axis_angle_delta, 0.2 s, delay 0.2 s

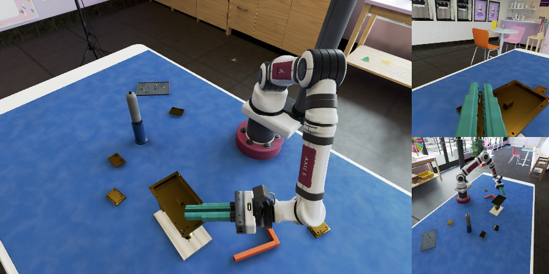R 442 94 192, 63 -76 -17, -77 -63 -3, 6. Camera 628 296 724, -51 -46 -73, -68 73 2

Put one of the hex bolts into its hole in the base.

position: 0.5 0.6 -0.2; rotation: -0.30 0.17 0.94 2.1; gripper: 0.0
